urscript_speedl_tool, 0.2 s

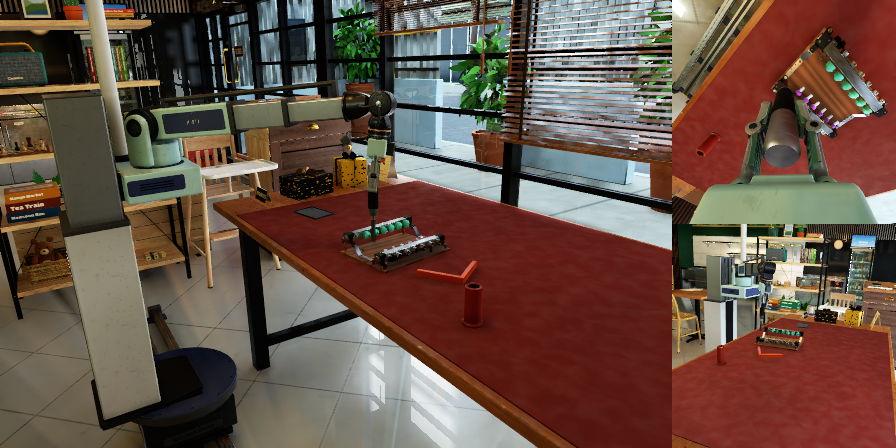R 92 350 1414, -13 99 -6, 15 8 99, 29. Base. Camera 593, -1 31 95, 100 4 0

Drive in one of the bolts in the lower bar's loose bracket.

speedl(in_tool([-0.001, -0.003, 0.038, 0.00, 0.00, 0.00]), a=5)
rq_move(254)
set_base([0.000, 0.000, 0.00])
